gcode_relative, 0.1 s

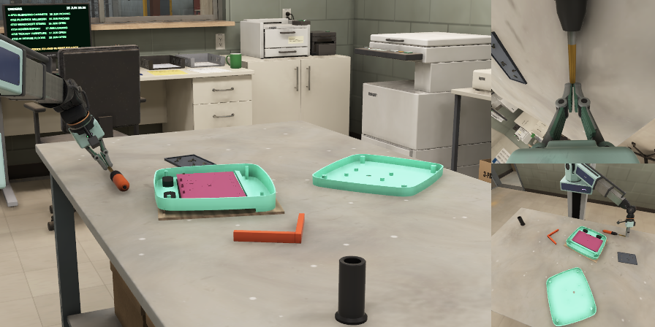R 476 639 27, 46 21 -86, -89 2 -46, 2. Base. Camera 56 -1239 473, 40 89 -23, 91 -41 -1

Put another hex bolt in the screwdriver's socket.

G91 G1 X0.9 Y0.1 Z0.2 A0.2 B3.9 C0.0 S0.0
